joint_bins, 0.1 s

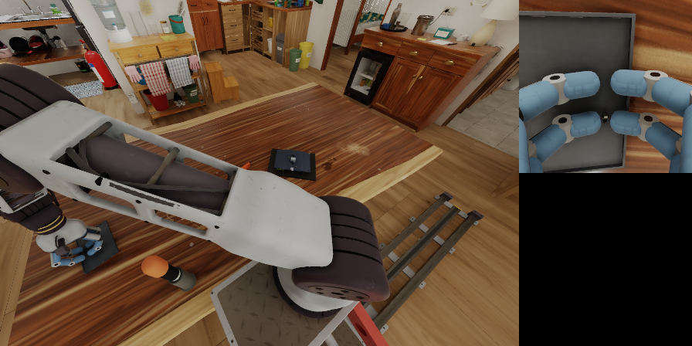R joints -46 61 73 15 48 -67, 729 520 769, -15 11 -98, -20 97 14, 7, tips 18 -11 130, 18 12 131, -18 11 131, -18 -12 131. Torso joints 401. Base. Head -34 50. Camera 279 147 1367, 53 -36 -77, -56 -83 0

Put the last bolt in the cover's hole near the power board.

128 128 128 128 127 130 15 128 128 128 128 128 128 128 128 128 128 128 128 128 128 128 128 128 128
